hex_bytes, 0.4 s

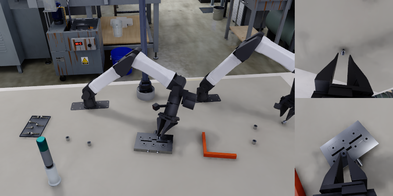R 44 805 858, -30 80 -52, -85 2 53, 15. L 630 802 965, 10 99 4, -40 0 92, 31. Camera 847, -1 58 81, 100 1 0

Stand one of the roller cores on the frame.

7E28078207F580C7EFD74800800800800800800962
